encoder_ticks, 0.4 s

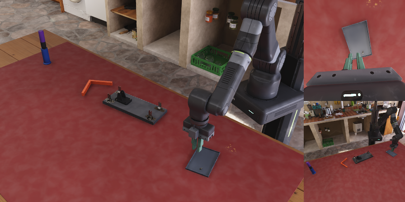R joints -24 49 81 2 49 0, 571 168 83, 0 3 -100, -38 92 3, 12. Torso joints 438. Base. Camera 1177 883 971, -40 -71 -59, -87 49 0
1771,2602,2975,2075,2607,2050,12,438,0,0,2048

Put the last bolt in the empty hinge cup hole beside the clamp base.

1715,2646,2934,2047,2613,2226,11,438,0,0,2048
